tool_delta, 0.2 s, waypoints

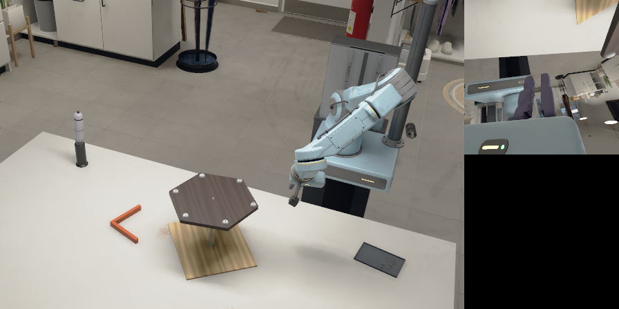R 252 1019 1363, -11 87 48, -99 -12 -2, 12. Base. Camera 1266, 3 56 83, 100 -6 0

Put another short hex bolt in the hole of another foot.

R508481493492495473500
